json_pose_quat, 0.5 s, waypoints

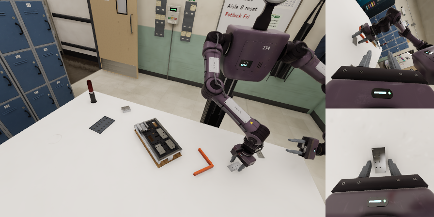R 482 -10 20, 0 -1 -100, -89 -46 0, 49. L 425 243 169, 0 -100 0, -50 0 87, 48. Base. Camera 993 -454 753, -79 -1 -61, -8 99 9
{"right": {"position": [0.482, -0.010, 0.020], "rotation": [0.003, 0.856, -0.518, 0.001], "gripper": 0.049}, "left": {"position": [0.425, 0.243, 0.169], "rotation": [0.684, 0.683, -0.181, 0.183], "gripper": 0.048}, "base": [0.000, 0.000, 0.000]}

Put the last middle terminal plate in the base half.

{"right": {"position": [0.481, -0.010, 0.013], "gripper": 0.009}, "left": {"position": [0.425, 0.242, 0.169], "rotation": [0.683, 0.683, -0.181, 0.184]}}
